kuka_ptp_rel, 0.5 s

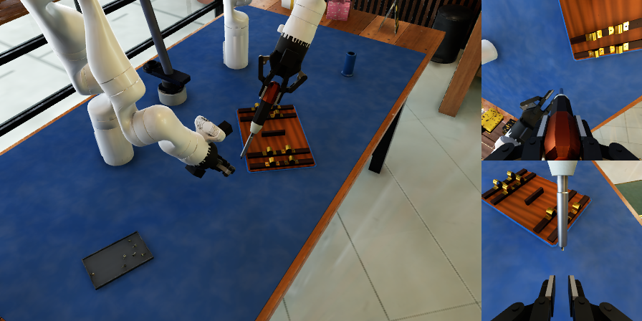R joints -41 35 -25 124 -44 36 133, 430 -275 871, 15 60 -79, 97 -25 0, 16. L joints 41 35 13 72 -40 70 47, 470 -121 1029, -14 -49 -86, 87 35 -34, 30. Camera 875 -877 1617, -40 60 -70, 83 55 0

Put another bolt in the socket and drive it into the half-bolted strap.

R: PTP_REL {A1 5.66, A2 -8.75, A3 11.05, A4 -0.70, A5 15.97, A6 1.99, A7 -11.43}
R: GRIP(8.0)
L: PTP_REL {A1 0.80, A2 -0.95, A3 -2.85, A4 -4.90, A5 14.16, A6 4.04, A7 22.81}
L: GRIP(0.3)
